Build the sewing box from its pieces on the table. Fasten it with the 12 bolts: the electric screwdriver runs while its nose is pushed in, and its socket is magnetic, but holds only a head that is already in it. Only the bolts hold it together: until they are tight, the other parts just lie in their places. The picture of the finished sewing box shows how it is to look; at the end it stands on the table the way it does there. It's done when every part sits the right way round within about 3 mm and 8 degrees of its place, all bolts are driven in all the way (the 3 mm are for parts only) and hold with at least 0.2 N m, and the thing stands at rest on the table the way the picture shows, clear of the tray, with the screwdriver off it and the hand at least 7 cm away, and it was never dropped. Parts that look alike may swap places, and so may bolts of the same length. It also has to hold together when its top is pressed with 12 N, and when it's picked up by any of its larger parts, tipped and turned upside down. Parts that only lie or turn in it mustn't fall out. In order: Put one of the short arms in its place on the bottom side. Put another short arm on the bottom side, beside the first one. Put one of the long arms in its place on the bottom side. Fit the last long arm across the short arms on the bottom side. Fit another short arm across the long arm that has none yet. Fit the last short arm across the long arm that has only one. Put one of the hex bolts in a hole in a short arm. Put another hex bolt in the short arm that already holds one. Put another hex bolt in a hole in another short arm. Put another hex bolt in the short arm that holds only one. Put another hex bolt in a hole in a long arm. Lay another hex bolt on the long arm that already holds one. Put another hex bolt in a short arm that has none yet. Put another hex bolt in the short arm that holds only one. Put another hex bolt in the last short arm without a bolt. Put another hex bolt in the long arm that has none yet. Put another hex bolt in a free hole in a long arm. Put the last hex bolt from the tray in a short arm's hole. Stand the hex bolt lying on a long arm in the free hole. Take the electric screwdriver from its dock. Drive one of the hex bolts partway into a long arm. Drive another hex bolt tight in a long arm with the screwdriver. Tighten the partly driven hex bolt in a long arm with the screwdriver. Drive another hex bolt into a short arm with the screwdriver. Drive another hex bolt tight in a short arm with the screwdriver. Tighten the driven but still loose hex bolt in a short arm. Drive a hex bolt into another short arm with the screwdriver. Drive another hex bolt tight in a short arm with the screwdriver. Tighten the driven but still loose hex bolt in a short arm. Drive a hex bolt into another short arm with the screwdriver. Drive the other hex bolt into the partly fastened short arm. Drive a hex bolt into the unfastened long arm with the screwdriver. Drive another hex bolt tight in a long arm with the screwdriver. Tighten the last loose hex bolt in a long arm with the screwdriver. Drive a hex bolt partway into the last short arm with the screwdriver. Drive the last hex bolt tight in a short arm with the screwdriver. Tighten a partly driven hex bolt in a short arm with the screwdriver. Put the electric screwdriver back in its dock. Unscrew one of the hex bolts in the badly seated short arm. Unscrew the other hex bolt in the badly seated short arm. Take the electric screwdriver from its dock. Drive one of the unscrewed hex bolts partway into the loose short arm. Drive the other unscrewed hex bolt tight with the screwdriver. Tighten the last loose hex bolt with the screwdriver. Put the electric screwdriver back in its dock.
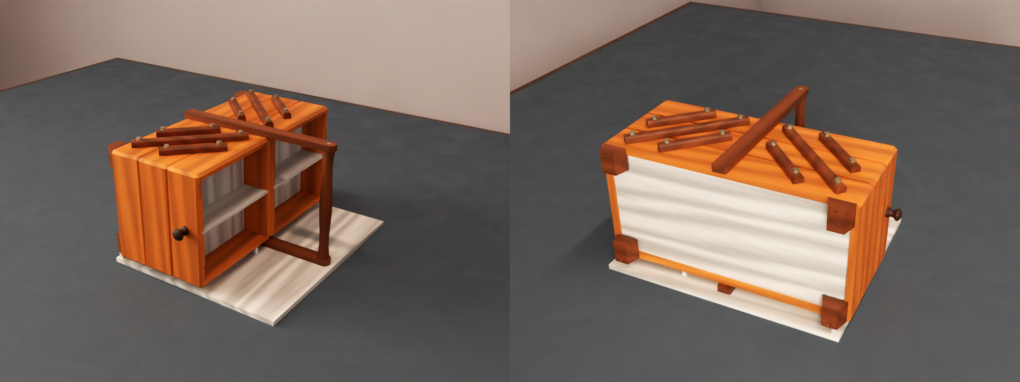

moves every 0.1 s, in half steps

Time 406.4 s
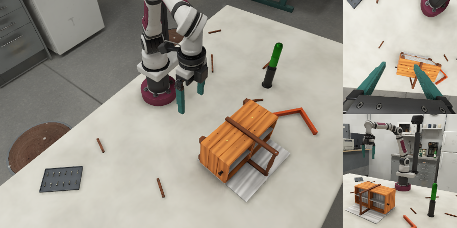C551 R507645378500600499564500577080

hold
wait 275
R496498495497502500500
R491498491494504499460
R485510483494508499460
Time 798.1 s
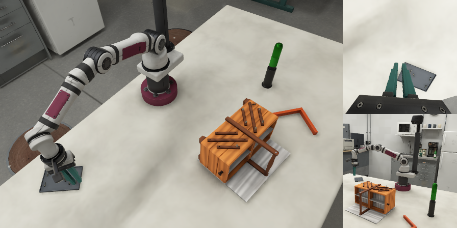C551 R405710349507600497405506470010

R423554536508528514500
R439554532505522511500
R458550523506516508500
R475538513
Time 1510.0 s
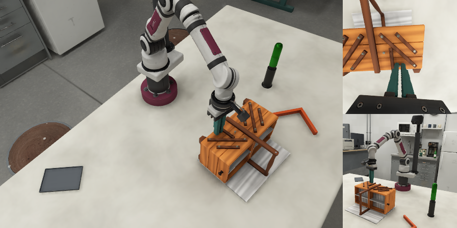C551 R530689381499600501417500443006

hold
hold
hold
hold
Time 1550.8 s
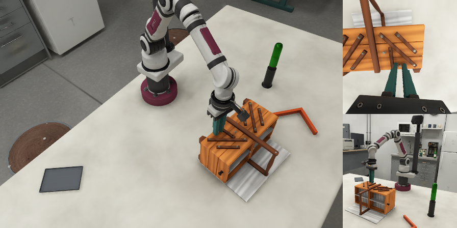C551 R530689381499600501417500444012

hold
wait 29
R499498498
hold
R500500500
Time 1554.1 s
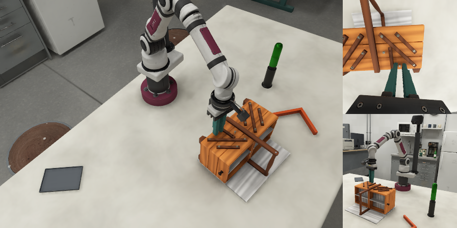C551 R530689381499600500418499443012

hold
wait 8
R500500500500500500494
hold
hold
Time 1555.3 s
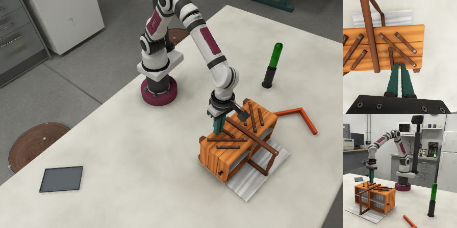C551 R530689381499600500418499443006

R500500500500500500497
hold
hold
hold
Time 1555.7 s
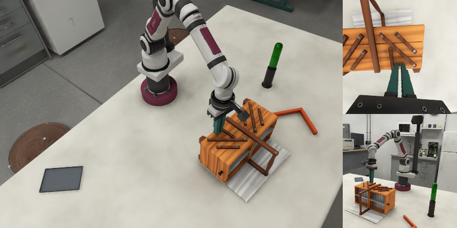C551 R530689381499600500418499443006

hold
hold
hold
hold
R500500500500496500500
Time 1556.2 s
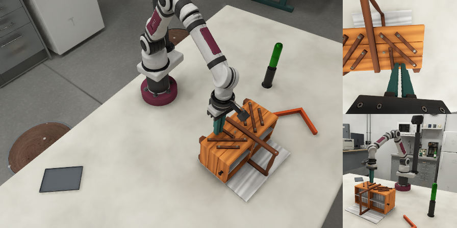C551 R530689381499600500418499443006

R502500499500470500500
R502500499500438500500
R500500497500420500504
R500500497499416498500
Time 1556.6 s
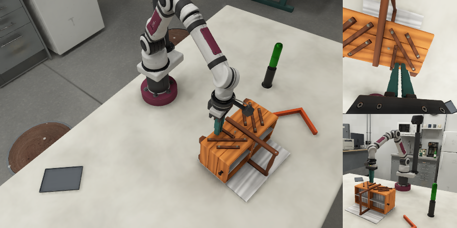C551 R530689381498600500445499417006

R500500497499416498500
R500500500499416498500
R500500500500416500500
R500500500500416500500
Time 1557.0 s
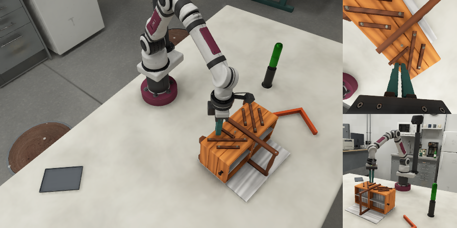C551 R531689381499600499504499400006

R500500500500416500500
R500500500500418500500
R500500500500418500500
R500500500500416500500
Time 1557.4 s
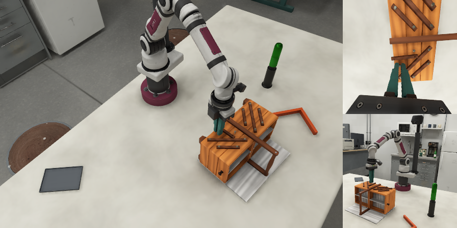C551 R531689382499600499555499416006

R500502500500416500500
R500502500500418500500
R500502500500418500500
R498502501498416501500
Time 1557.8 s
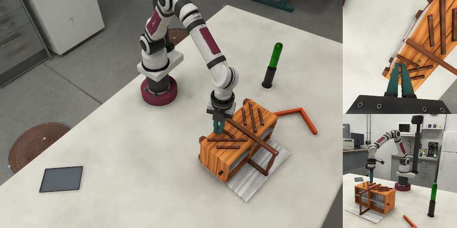C551 R531689382500600499593499464006

R498502501498416501500
R500502503500418500500
R500500503501418502500
R500500503501418502500
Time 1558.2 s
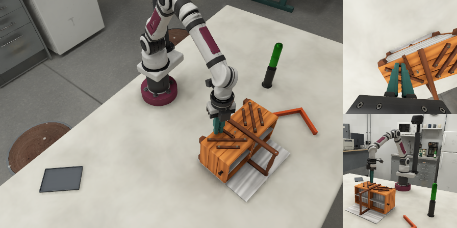C551 R530689382501600498595500532006

R501500502501416502500
R501500502500416500500
R501500502500418500500
R501500502500418500500
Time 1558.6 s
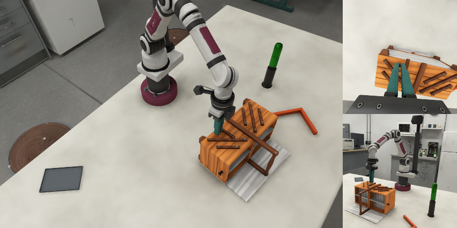C551 R530689382501600499558501581006

R500500500500416500500
R500500500500416500500
R500500500500418500500
R500500500500418500500
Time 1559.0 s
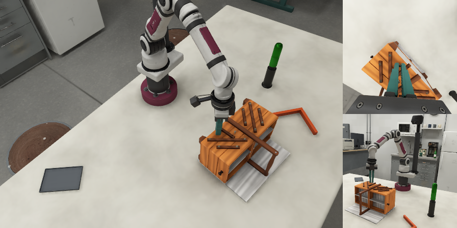C551 R530689382501600500500500600006

R500500500500416500500
R500502500500416500500
R500502500500416500500
R500502500500418500500
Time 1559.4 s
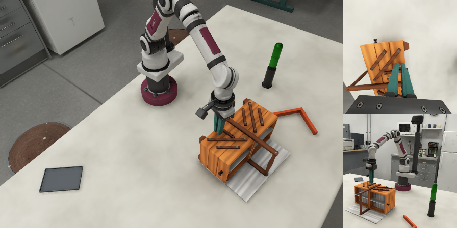C551 R530689382501600501442500581006

R500502500498418501500
R500502500498418501500
R500502500500416500500
R500502500502420499500
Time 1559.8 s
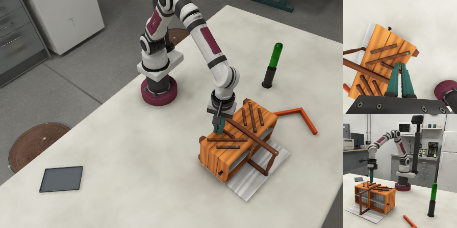C551 R530689381500600501405499533006

R500502500499448498500
R500502500499480498500
R500502500500496500500
hold
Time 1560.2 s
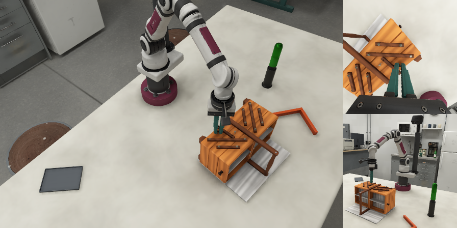C551 R530689381500600500400500509006

hold
R500502500500502500514
R500502500500502500506
hold
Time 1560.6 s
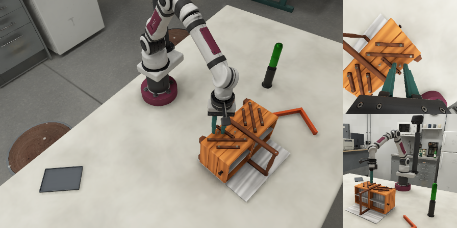C551 R530689381500600500400500510020

hold
hold
hold
hold
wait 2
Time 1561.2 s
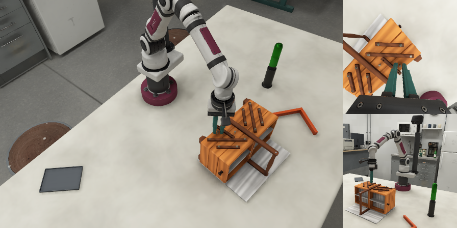C551 R530689381500600500401500510012

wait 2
R500500500500506500500
R500498500500534500500
R500498500500564500500
R500500500500580500500
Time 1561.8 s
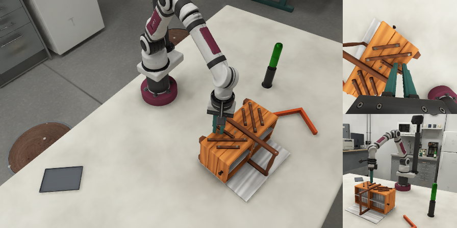C551 R530689381500600500406500534012

R500500500500584500500
R500500500500584500500
R500500500500582500500
R500500500500582500500
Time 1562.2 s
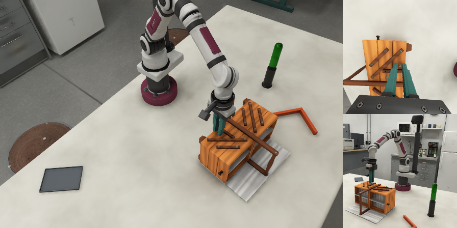C551 R530689382501600500443501582012

R500500500502584499500
R500500500502584499500
R500502500500584500500
R500502500500582500500
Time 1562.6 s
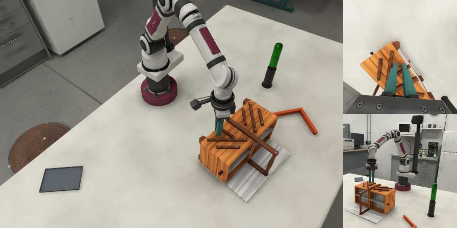C551 R530689382501600499502501600012

R500500500500582500500
R500500500500584500500
R500500500500584500500
R499500498502582499500
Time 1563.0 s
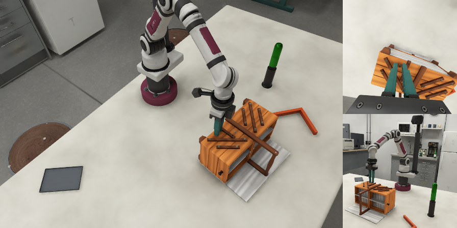C551 R530689382501600498560501580012

R499498498502582499500
R500498500500582500500
R500500500500584500500
R500500500500584500500
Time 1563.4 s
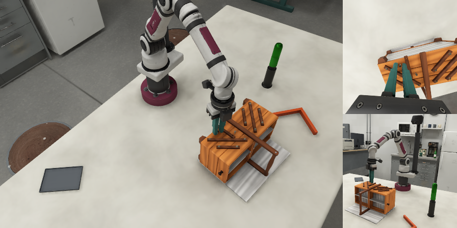C551 R530689382501600498592500539012

R500500500500582500500
R501500502502582499500
R501500502502584499500
R500500500500584500500
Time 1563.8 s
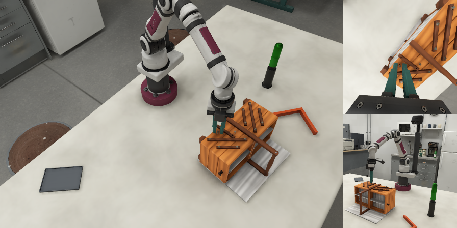C551 R531689382500600498595500470012

R500500500500582500500
R500500500500582500500
R500500500500584500500
R500500500500584500500
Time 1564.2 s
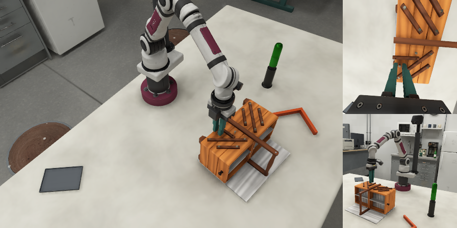C551 R531689382499600499560500420012

R500500500500582500500
R500500500500582500500
R500500500500584500500
R500500500500584500500
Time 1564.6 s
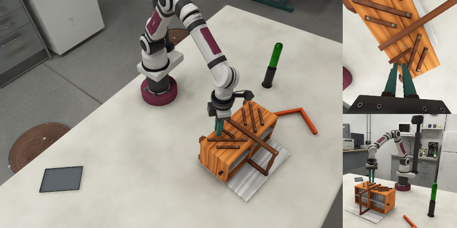C551 R531689381498600500502500400012

R500500500499582498500
R500500500499582498500
R500498500500582500500
R500498500500584500500
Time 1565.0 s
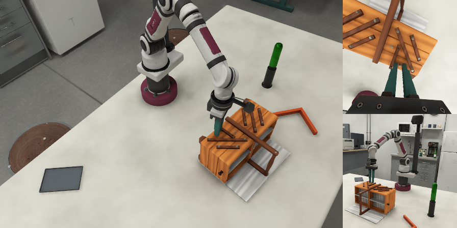C551 R530689381499600500445499417012

R499500498500578500500
R499502498500548500500
R500502500500518500500
hold
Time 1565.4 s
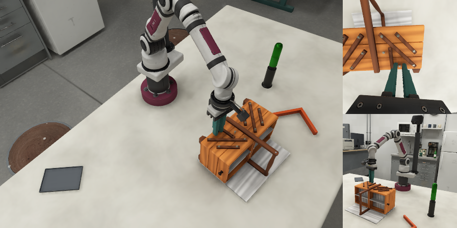C551 R530689381499600500418500443012

hold
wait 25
R501500502
hold
hold
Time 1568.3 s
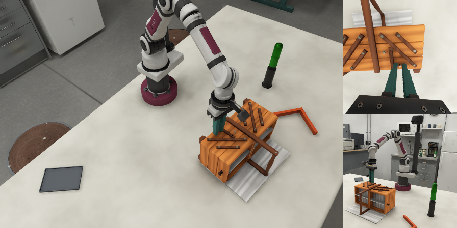C551 R530689381499600500418499443012

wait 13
R500500500500500500494
hold
hold
hold
R501500502500500500497
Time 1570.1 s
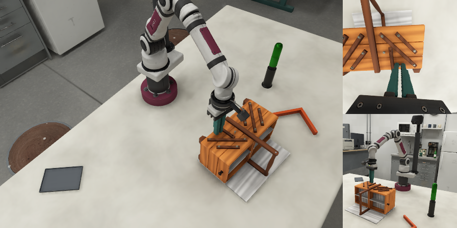C551 R530689381499600500418499443006

hold
hold
R501500502500500500504
hold
